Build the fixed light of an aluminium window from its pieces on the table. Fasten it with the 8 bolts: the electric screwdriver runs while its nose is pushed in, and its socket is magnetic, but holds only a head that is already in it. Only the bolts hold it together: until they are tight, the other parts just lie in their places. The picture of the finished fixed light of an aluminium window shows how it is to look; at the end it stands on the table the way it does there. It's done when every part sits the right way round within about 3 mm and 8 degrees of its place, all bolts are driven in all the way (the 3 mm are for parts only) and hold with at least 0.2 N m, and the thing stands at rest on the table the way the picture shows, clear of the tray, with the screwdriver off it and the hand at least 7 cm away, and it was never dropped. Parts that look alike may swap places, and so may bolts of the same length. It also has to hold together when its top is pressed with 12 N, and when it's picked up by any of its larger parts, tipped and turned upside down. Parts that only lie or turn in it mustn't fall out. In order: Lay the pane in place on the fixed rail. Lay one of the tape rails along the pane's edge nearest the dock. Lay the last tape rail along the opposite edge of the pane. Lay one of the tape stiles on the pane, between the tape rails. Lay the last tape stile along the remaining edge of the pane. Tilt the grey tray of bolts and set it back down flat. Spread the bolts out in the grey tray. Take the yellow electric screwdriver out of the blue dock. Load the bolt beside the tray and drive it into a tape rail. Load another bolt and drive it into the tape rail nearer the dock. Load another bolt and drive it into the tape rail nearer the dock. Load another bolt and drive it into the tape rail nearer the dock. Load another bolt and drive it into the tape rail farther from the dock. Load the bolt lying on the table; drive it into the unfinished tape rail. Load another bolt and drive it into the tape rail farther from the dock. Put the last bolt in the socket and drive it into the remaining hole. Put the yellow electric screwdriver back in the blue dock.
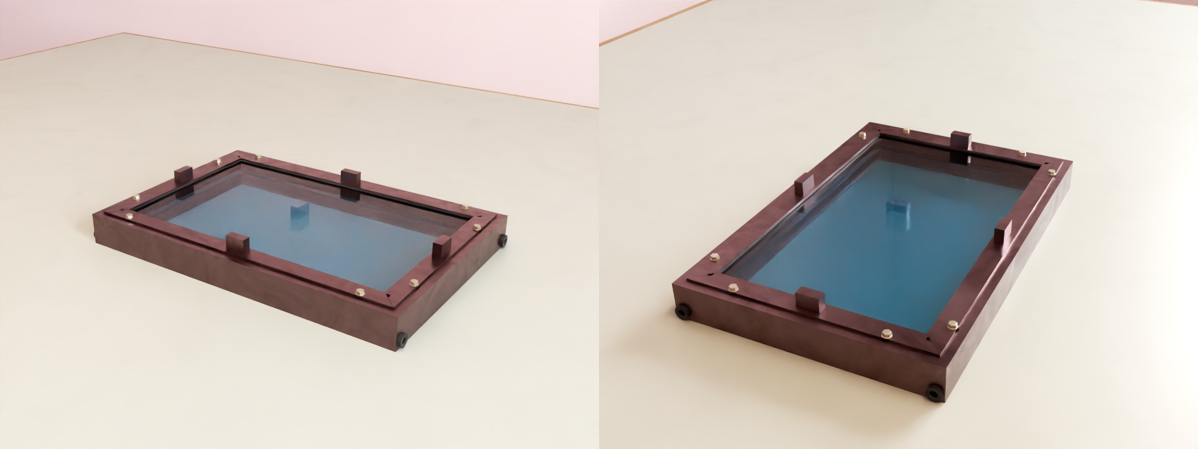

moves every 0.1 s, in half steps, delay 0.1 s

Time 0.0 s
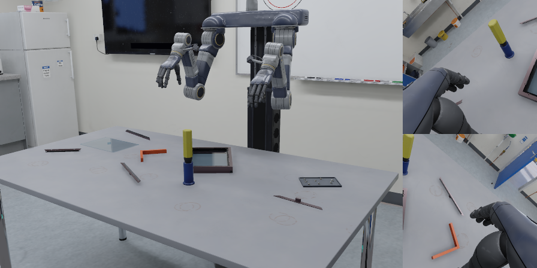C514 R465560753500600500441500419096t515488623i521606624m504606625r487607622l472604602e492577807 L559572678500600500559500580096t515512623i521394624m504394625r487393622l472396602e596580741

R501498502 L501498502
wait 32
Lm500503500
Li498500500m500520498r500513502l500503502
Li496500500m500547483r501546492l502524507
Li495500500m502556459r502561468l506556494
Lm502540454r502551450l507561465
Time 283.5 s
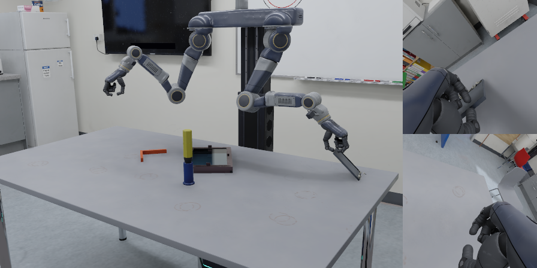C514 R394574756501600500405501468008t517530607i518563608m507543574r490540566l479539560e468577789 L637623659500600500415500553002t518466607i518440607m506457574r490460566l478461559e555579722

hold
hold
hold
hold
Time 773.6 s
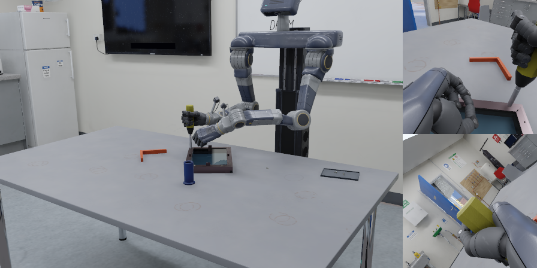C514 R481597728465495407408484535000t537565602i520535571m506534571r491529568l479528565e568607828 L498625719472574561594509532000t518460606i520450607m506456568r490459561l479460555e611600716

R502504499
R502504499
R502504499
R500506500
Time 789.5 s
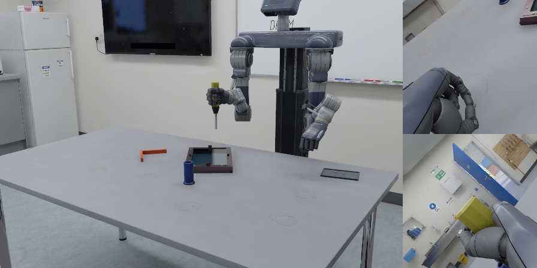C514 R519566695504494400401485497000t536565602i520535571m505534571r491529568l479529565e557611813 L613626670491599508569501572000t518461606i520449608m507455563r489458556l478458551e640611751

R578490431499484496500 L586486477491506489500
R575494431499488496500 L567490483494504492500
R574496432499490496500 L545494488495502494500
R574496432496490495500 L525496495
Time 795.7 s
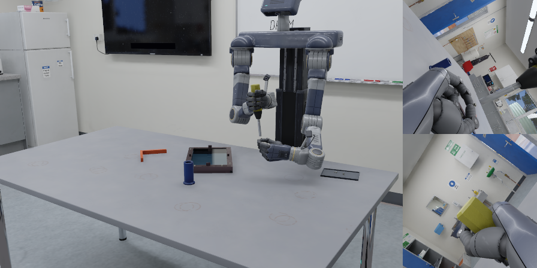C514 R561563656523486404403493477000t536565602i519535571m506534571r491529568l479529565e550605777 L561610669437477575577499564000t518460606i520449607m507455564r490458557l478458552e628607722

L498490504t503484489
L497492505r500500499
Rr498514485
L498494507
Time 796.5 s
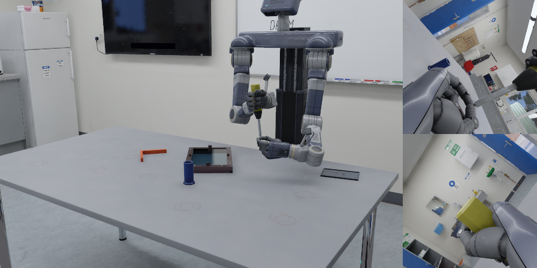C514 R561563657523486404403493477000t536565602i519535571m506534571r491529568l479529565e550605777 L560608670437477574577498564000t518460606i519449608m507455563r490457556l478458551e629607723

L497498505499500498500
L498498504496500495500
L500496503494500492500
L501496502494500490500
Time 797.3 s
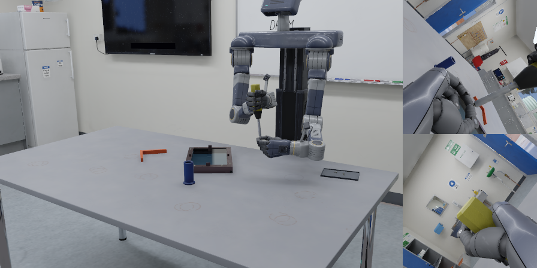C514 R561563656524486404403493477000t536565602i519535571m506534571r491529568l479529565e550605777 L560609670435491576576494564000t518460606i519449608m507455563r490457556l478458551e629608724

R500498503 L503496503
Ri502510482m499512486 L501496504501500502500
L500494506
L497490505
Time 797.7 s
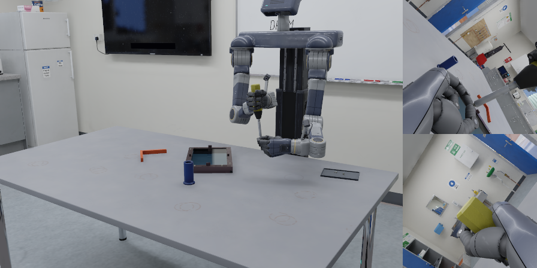C514 R561563656523486404403493477000t536565602i520535571m505534571r491529568l479529565e550605776 L560609670435492576576493564000t518460606i519449608m507455563r490457556l478458551e630608724

L497488505
L498486507
L500486506500500503500
L498490504
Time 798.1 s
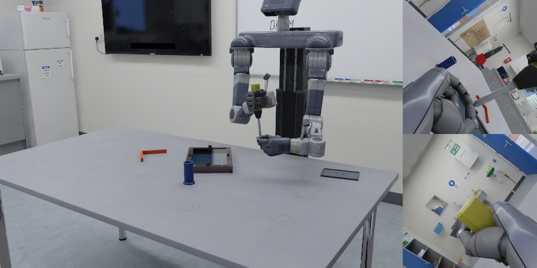C514 R561562656524487404403493477000t536565602i520535571m505534571r491529568l479529565e550605776 L560607670435492576576493564000t518460606i519449608m507455563r490457556l478458551e630608724

L498494504501500502500
hold
hold
Rr498514484 L500496503
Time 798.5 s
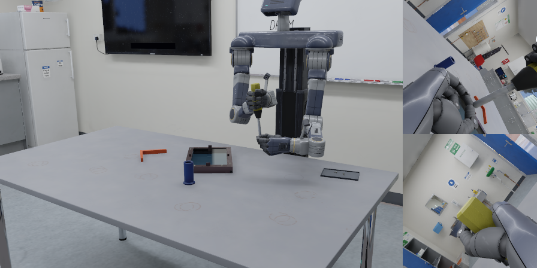C514 R561562656524487404403493477000t536565602i520535571m505534571r491529568l479529565e550605776 L560607671435490576576494564000t517460606i519449608m507455563r490457556l478458551e630608724

L501500502
L501504502t502484490i503514490
Rm500512486 L501508502500500503500
L501506502
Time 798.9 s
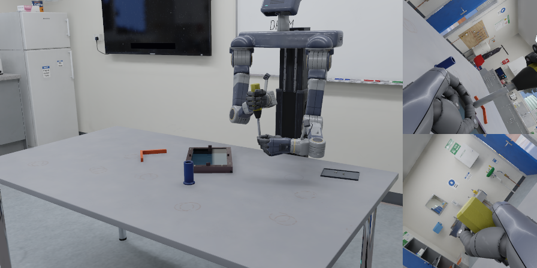C514 R561563656524488404403493477000t536565602i520535571m505534571r491529568l479529565e550605777 L560607670435490576576494564000t518459606i519450607m507455563r490457556l478458551e629608724

L501504502t502487492i503512492
Lm500500501r500500501l500500501
hold
Ll501500501
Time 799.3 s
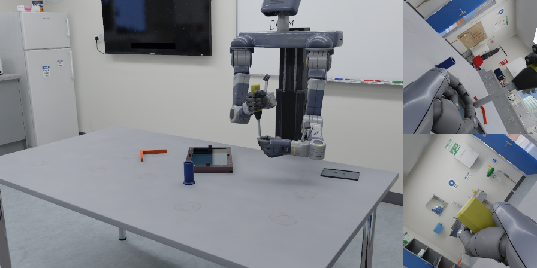C514 R561563656524487404403493477000t536565602i520535571m505534571r491529568l479529565e550605777 L561608670436489576576495564000t518459606i519450607m507455563r490457556l478458551e629608723

L498498504t501488493i502510493m500500501
Lt502488493
Lt501490494i502508494
Lt501492496i501506496
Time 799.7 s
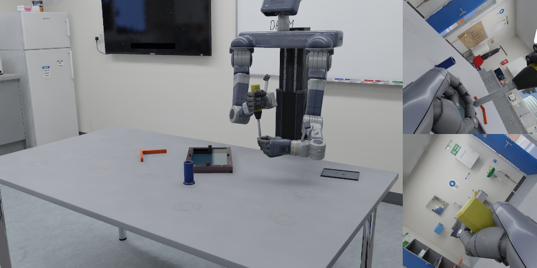C514 R561563656524486404403492477000t536565602i520535571m505534571r491529568l479529565e550605777 L561608670436489576576495564000t518459606i519450607m507455564r490457557l478458552e629608724

L500500503t501494497i501505497
L500502503t501495497i501504497
Rl499512480 L500506503t500496498i500503498
L500508503t500497498m500500501r500501501l500501501
L501510502500496500500
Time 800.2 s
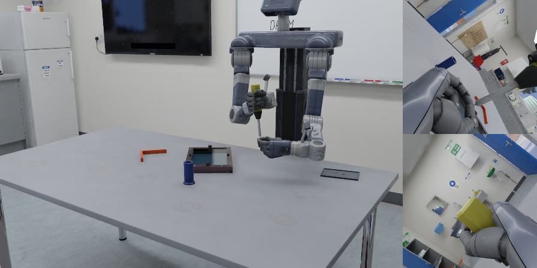C514 R561563656524486404403492477000t536565602i520535571m505534571r491529568l479529565e550605777 L561610670436489576576495564000t517459607i519450608m507455564r490457557l479458552e629608723

L503514503498490501500i500502498m500500501
L503512503498478504500i500502499m500500501r500500501l501500501
R501496504500500500500i501510483 L503508503498468504500t500498499m500500502r500500501l501500501
L503504503497464505500r500500502l501500502
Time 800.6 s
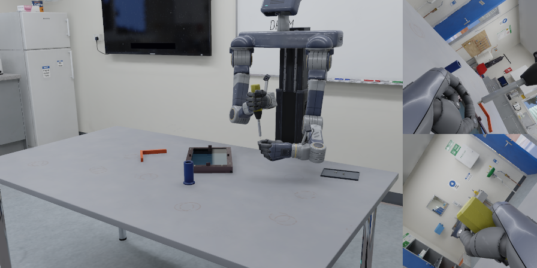C514 R561563656524485404403493477000t536565602i520535571m505534571r491529568l480529565e550605777 L561613669425488565566497575000t517459606i519449607m507456566r490458559l479459553e632610731

Rr498514485 L502502506498464507500m500500502r500501501
L502500506498468507500r500501501
L501500504500474506500l500501501
R498498501 L500498503501484504500m499500501r500500501
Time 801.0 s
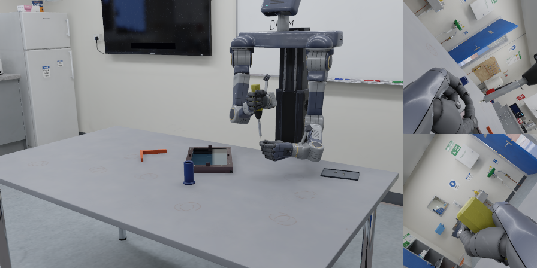C514 R561563657524485404403493477000t536565602i519535571m505534571r491529568l479529565e550605777 L561613669413486548548500588000t517459607i519449608m507456567r490459560l479459555e636611741

L500498503500494503500
hold
Rl498512481 Lm500500501
hold
hold
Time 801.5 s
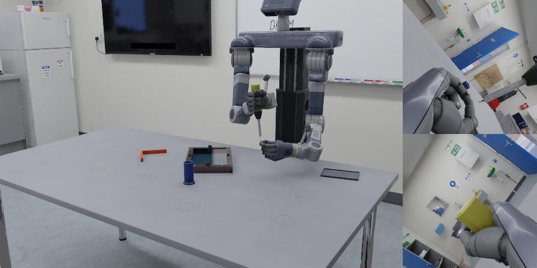C514 R561563656524485404403493477000t536565602i519535571m505534571r491529568l479529565e550605777 L560613669411484544544501590000t517459607i519449608m506456568r490459561l479460555e638611744

hold
Ri502510483
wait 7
Rr499514484
hold
hold
Rl498512480
hold
hold
hold
Rl499512480
hold
hold
hold
hold
hold
Rr498514484
hold
Ri502509482
R496494508l498512480
R493486516501502502500
R480488532501506502500 L501504504497502500500
R464498554498512501500 L505514503495504497500
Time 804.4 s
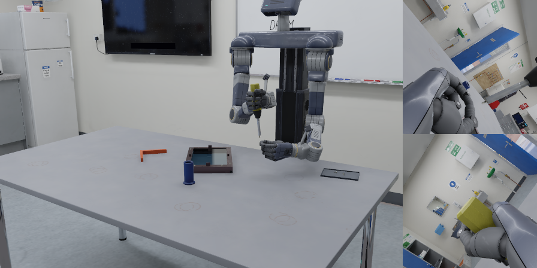C514 R560562658523485404403492478000t536565602i520535571m505534571r491529568l479529565e550605777 L560613669411484544544501590000t517459607i519449608m506456568r490459561l479460555e638611744

R450510571497514503500 L491518518486510493500
R441516579497516503500 L458510543474518491500
R436518583497516503500 L434504564464526488500
R437518584497516503500 L426500570459528485500
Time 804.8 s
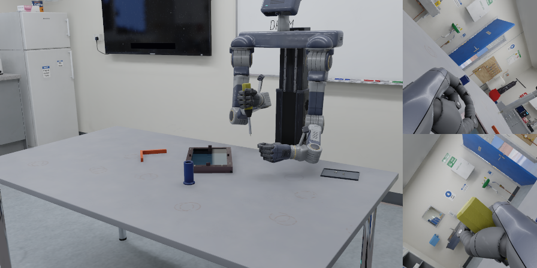C514 R550564671514484402401491488000t536565602i520535571m505534571r491529568l479529565e550609790 L557616673415493552551509585000t517459607i519449608m506456568r490459561l479460555e637611742

R442518583497516503500 L423500570457528484500
R445520583497518503500 L423500570457530484500
R442520583497518503500 L425498569459530485500
R440520584497516503500 L426498570459530485500
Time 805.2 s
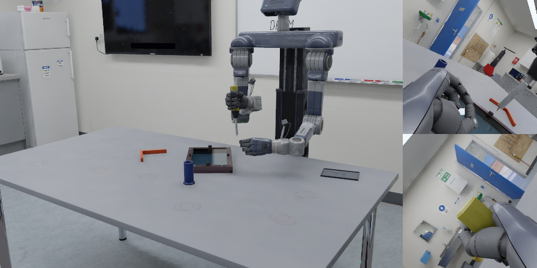C514 R535569691500481402401488502000t536565602i520535571m505534571r491529568l479529565e555611814 L539618691431525568573527563000t517459607i519449608m506456568r490459561l479460555e632610736

R441520582497516503500 L423500573457528484500
R442522580497516503500 L421500574457528484500
R442524580497516503500 L423502576460530484500
R442526580497516503500i501510483r498514485 L423502576460530484500
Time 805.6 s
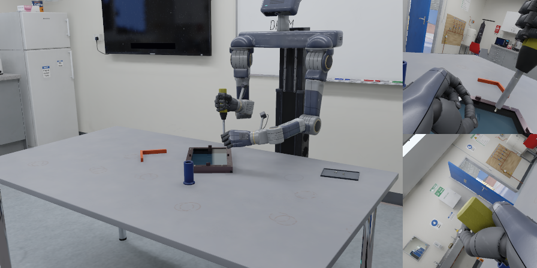C514 R521574709489479403402487514000t536565602i520535571m505534571r491529568l479529565e562607830 L522620707452554569588533535000t517459607i519449608m506456568r490459561l479460555e625608730

R442524580497518503500 L426502573459528485500
R442522580497518503500 L430500569463526487500
R442522580497516503500 L442500559470520489500
R442524577497516503500 L458498543478514492500
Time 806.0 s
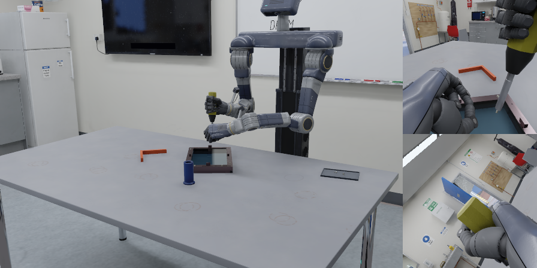C514 R509579725479476405404485525000t536565602i519535571m505534571r491529568l479529565e566603838 L509621720471575560595530509000t517459607i519449608m506456568r490459561l479460555e615605725

R445524575497516503500 L477498525486508496500
R450522571497516503500e503484526 L492498509
R465524555497512503500
R484526534496506501500
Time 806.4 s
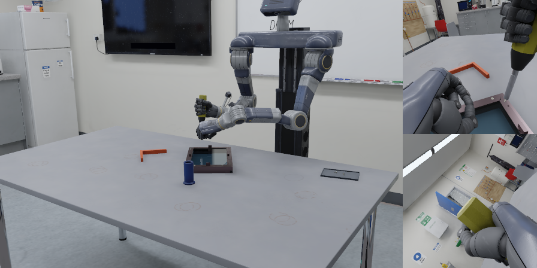C514 R496584741469472409408484536000t536565602i519535571m505534571r491529568l479529565e568599846 L502622726478582553596526499000t517459607i519449608m506456568r490459561l479460555e609602723

R496526517496504501500
R502522509496502501500
R505516506496500501500
hold
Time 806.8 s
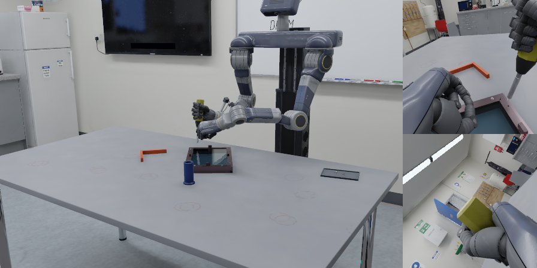C514 R493590746466468411410485540000t536565602i519535571m505534571r491529568l479529565e567598847 L502622726478582553596526499000t517459607i519449608m506456568r490459561l479460555e609602723

hold
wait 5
Ri502509482
hold
hold
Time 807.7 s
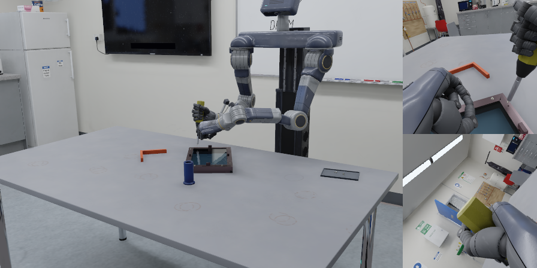C514 R494591747466467412410485540000t536565602i520535571m505534571r491529568l479529565e566598847 L502622726478582553596526499000t517459607i519449608m506456568r490459561l479460555e609602723

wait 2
R504500499
R506504498
R506504498l499512480
R504502499
R504500499
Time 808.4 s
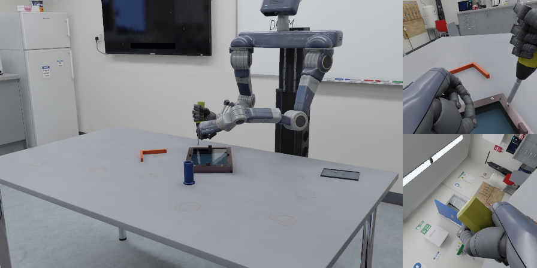C514 R494592747466467412410485540000t536565602i520535571m505534571r491529568l479529565e566598846 L502622726478582553596526499000t517459607i519449608m506456568r490459561l479460555e609602723

hold
hold
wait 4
R503498500502502499500
Rl498512480
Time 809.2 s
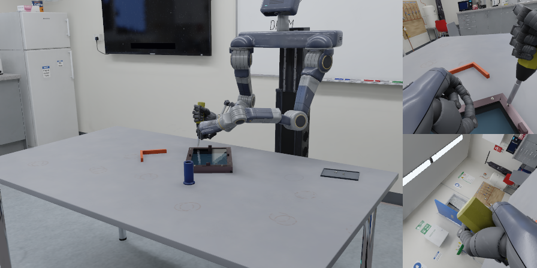C514 R494592746466467412410485540000t536565602i520535571m505534571r491529568l479529565e566598846 L502622726478582553596526499000t517459607i519449608m506456568r490459561l479460555e609602723

R503498500
R503500500
Ri502510483r499514484
R502500499
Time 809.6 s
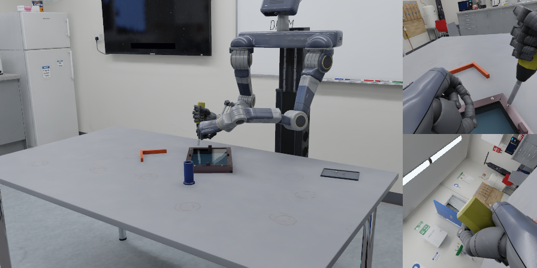C514 R494593746465467412410485541000t536565602i520535571m505534571r491529568l479529565e566599846 L502622726478582553596526499000t517459607i519449608m506456568r490459561l479460555e609602723

hold
R501498502
hold
R503500500
R506500500
R507498499
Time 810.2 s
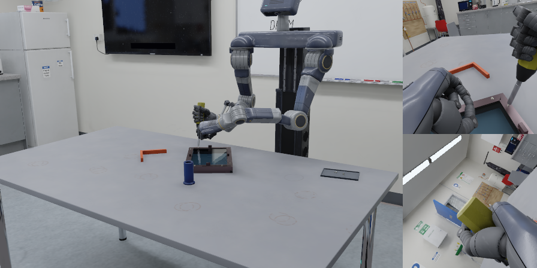C514 R494593746465467412410486541000t537565602i520535571m506534571r492529568l479529565e566598846 L502622726478582553596526499000t517459607i519449608m506456568r490459561l479460555e609602723

R507498499r498514484
R506498500
R503496503
L504498502
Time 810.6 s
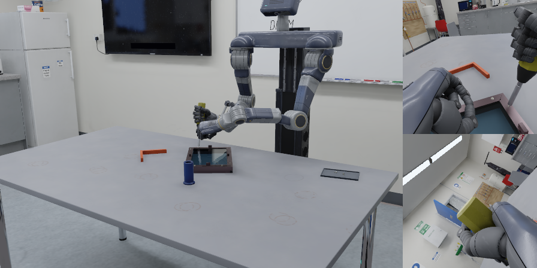C514 R495593746466467412410485541000t537565602i520535571m506534571r491529568l479529565e566598846 L502622726478582553596526499000t517459607i519449608m506456568r490459561l479460555e609602723

R503498503
hold
R501500502
R500498500i501510483
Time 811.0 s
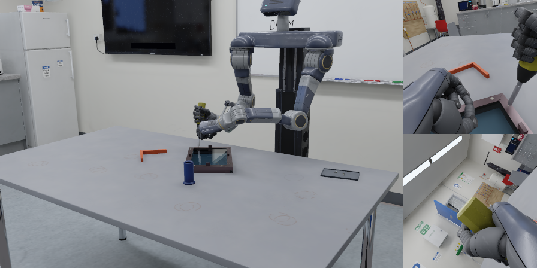C514 R495593747466467412410485541000t537565602i520535571m506534571r491529568l479529565e566598846 L502622726478582553596526499000t517459607i519449608m506456568r490459561l479460555e610602724

hold
hold
hold
Rr498514485
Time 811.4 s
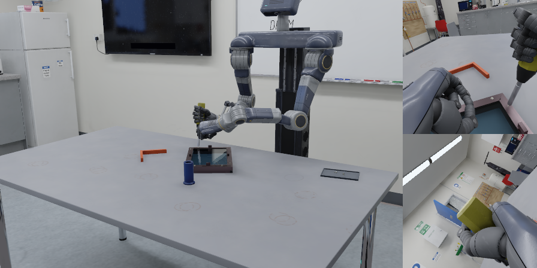C514 R494593747466467412410485541000t536565602i519535571m506534571r491529568l479529565e566598846 L502622726478582553596526499000t517459607i519449608m506456568r490459561l479460555e610602724

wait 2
R499498490507500499500
R495498478515500496500l499512480
R494500474516500494500t497508495
R495502475516500494500
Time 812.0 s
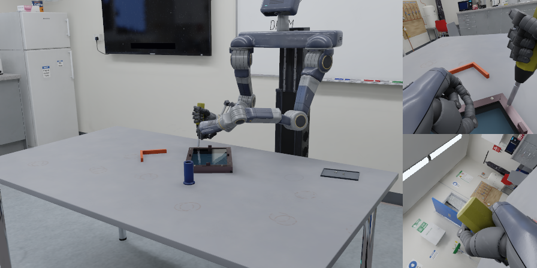C514 R494594744465472411410485540000t536565602i519535571m506534571r491529568l479529565e567599845 L502622726478582553596526499000t517459607i519449608m506456568r490459561l479460555e609602724

R498500486512498498500
R502500496
hold
Ri502510483
